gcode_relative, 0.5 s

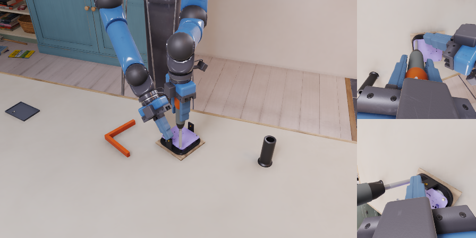R 518 249 78, 36 60 -71, 11 -78 -61, 0. L 518 290 182, 0 0 -100, -66 -75 0, 37. Base. Camera 1296 536 807, -74 -24 -62, -31 95 0

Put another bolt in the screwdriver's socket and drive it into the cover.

T2 G91 G1 X-0.4 Y-0.1 Z-6.0 A0.0 B0.0 C0.0 S26.9
